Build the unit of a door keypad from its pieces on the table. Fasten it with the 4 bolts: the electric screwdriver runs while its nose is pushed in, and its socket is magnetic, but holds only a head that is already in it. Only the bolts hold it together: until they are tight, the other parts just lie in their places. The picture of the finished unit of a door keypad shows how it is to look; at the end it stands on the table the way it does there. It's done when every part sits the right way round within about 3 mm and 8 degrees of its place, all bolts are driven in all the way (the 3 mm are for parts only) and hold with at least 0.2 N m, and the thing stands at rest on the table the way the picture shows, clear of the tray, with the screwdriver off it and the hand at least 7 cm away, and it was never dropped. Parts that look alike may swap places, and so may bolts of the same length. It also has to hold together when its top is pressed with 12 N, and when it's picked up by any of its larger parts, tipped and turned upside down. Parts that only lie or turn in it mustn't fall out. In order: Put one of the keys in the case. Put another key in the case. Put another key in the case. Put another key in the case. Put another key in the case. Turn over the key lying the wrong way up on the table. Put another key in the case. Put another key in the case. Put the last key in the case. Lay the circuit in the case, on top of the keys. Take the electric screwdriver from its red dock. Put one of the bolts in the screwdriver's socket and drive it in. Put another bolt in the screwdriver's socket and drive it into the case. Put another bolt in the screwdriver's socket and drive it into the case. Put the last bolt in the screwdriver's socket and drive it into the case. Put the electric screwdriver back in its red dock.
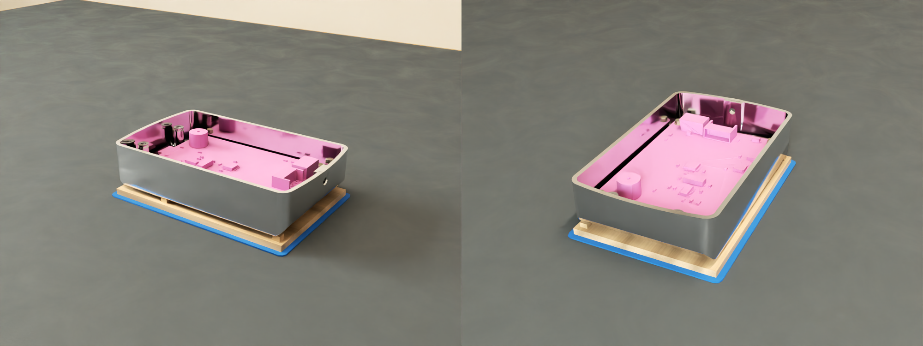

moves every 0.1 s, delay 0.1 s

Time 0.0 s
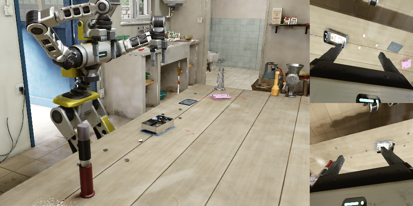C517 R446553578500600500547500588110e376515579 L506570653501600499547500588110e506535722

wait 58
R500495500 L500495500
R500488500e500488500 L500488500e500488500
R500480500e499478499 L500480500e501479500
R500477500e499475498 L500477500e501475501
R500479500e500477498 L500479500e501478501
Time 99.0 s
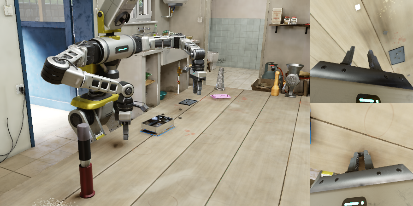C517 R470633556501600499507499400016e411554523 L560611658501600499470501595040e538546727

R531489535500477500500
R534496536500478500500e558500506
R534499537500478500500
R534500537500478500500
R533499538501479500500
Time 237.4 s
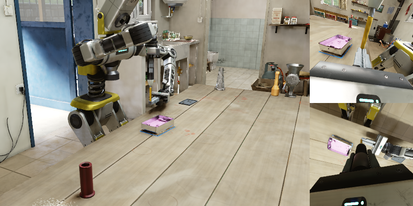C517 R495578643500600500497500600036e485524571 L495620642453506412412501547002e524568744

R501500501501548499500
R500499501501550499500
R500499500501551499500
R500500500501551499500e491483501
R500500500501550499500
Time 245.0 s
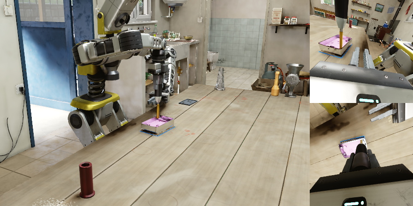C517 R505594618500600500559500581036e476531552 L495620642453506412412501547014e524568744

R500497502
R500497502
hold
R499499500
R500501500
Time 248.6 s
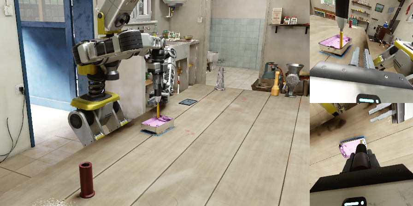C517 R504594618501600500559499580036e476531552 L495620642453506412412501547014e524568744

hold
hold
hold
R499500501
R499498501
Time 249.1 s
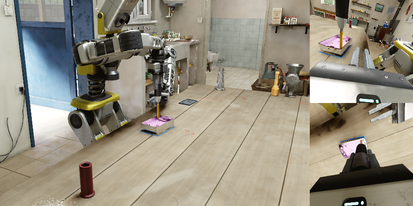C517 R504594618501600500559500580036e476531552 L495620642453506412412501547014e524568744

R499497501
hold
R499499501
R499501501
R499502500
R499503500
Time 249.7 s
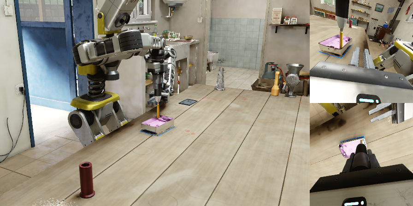C517 R504594618501600500559499581036e476531552 L495620642453506412412501547014e524568744

R499504501
R499503501
hold
hold
hold
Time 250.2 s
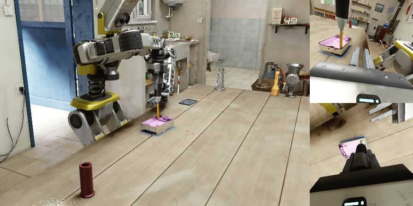C517 R504594618501600500559500580036e476531552 L495620642453506412412501547014e524568744

hold
R499499501
R498497501
R498498501
hold
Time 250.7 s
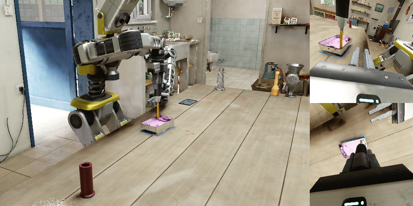C517 R504594618502600500559499580036e476531552 L495620642453506412412501547014e524568744

R499500502
R499502502e500499501
R499503501
R499503501
R499503501
hold
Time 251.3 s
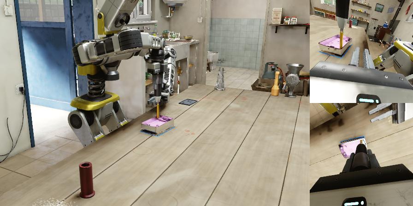C517 R504594618502600500559499580036e476530552 L495620642453506412412501547014e524568744

hold
hold
hold
R500500502
R500497502
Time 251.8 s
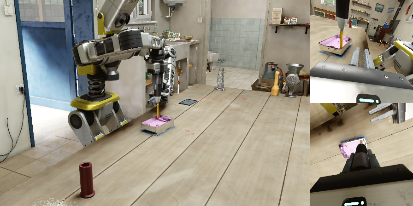C517 R504594618501600499559500581036e476530552 L495620642453506412412501547014e524568744

hold
R499499502
hold
R499501501
R499503501
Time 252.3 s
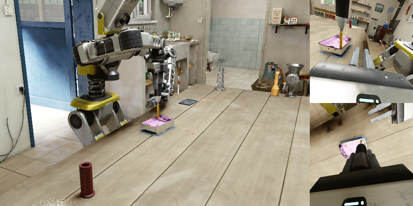C517 R504594619502600500559499580036e476530553 L495620642453506412412501547014e524568744

R499504501
hold
hold
hold
hold
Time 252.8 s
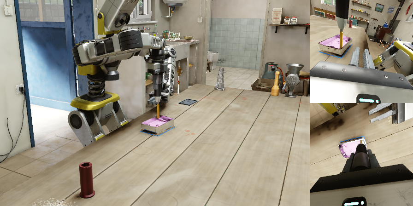C517 R504594619501600499559500580036e476530553 L495620642453506412412501547014e524568744

hold
R499501502
R498498501
R498497501
hold
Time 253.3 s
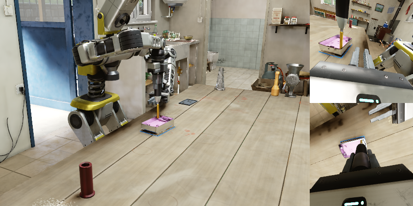C517 R504594619501600499559500580036e476530553 L495620642453506412412501547014e524568744

hold
R499501502
R499502502
R499503501
R499504501
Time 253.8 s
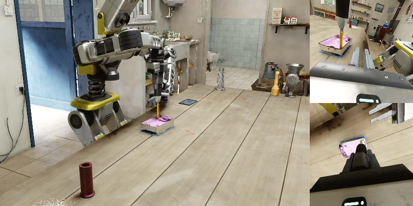C517 R504594619502600499559500580036e476530553 L495620642453506412412501547014e524568744

hold
hold
hold
hold
hold
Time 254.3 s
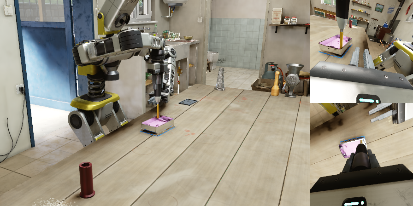C517 R504594618501600499559500580036e476530553 L495620642453506412412501547014e524568744

hold
hold
hold
hold
hold
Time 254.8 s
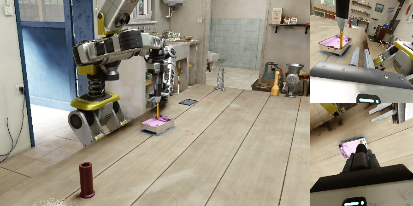C517 R504594618501600499559500580036e476530553 L495620642453506412412501547014e524568744

hold
hold
hold
hold
hold
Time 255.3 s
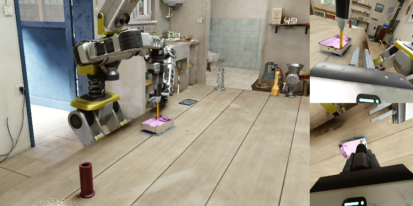C517 R504594618501600499559500580036e476530553 L495620642453506412412501547014e524568744

hold
hold
hold
hold
hold
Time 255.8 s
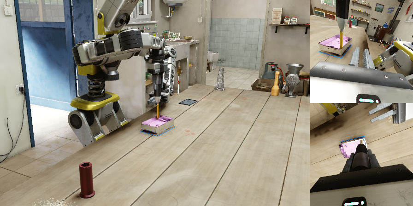C517 R504594618501600499559500580036e476530553 L495620642453506412412501547014e524568744

hold
hold
hold
hold
hold
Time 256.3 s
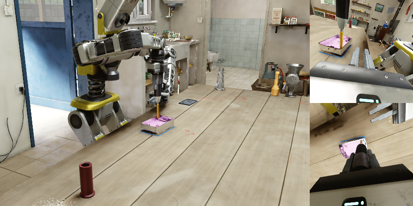C517 R504594618501600499559500580036e476530553 L495620642453506412412501547014e524568744

hold
hold
hold
hold
hold
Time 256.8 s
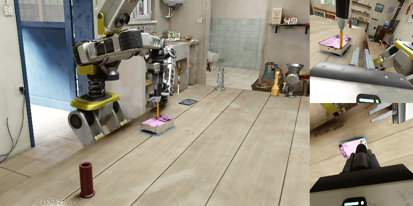C517 R504594618501600499559500580036e476530553 L495620642453506412412501547014e524568744

hold
hold
hold
hold
hold
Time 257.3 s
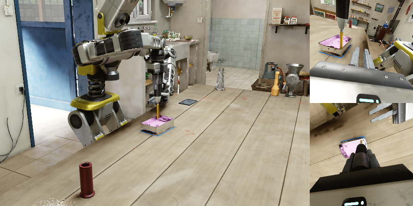C517 R504594618501600499559500580036e476530553 L495620642453506412412501547014e524568744

hold
hold
hold
hold
hold
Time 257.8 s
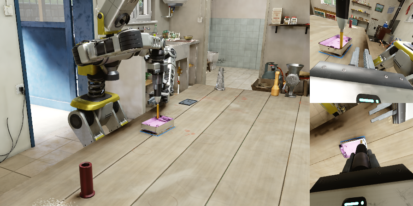C517 R504594618501600499559500580036e476530553 L495620642453506412412501547014e524568744

hold
hold
hold
hold
hold
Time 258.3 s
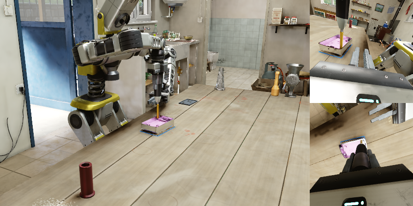C517 R504594618501600499559500580036e476530553 L495620642453506412412501547014e524568744

hold
hold
hold
hold
hold
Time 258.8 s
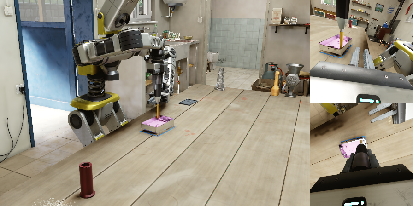C517 R504594618501600499559500580036e476530553 L495620642453506412412501547014e524568744

hold
hold
hold
hold
hold
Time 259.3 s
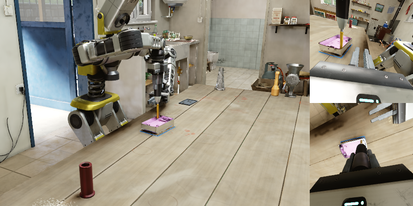C517 R504594618501600499559500580036e476530553 L495620642453506412412501547014e524568744

hold
hold
hold
hold
hold
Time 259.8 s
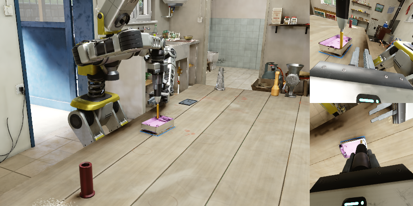C517 R504594618501600499559500580036e476530553 L495620642453506412412501547014e524568744

hold
hold
R500499501
R501497501
R502498501
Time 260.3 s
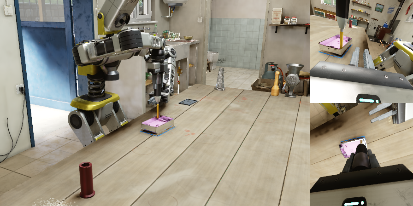C517 R504594618501600499559500581036e476530553 L495620642453506412412501547014e524568744

hold
R500500500
R499501500
R499503501
R500504501
hold
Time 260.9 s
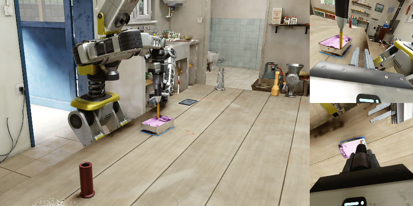C517 R505594619501600500559499580036e476530552 L495620642453506412412501547014e524568744

hold
hold
hold
hold
hold
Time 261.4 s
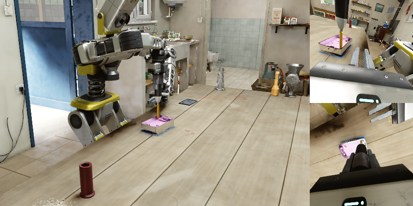C517 R505594619500600500559500580036e476531553 L495620642453506412412501547014e524568744

R500500500
R501498500
R502497500
hold
R501499500
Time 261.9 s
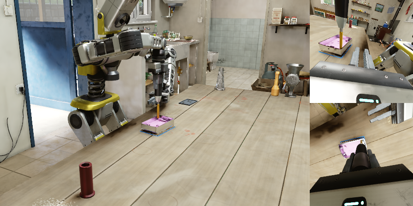C517 R505594618500600501559499581036e476531552 L495620642453506412412501547014e524569744

R500501500
R500502500
R500504500
hold
hold
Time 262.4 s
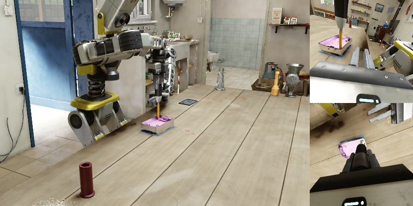C517 R505594619500600501559499581036e476531552 L495620642453506412412501547014e524568744

hold
hold
hold
hold
hold
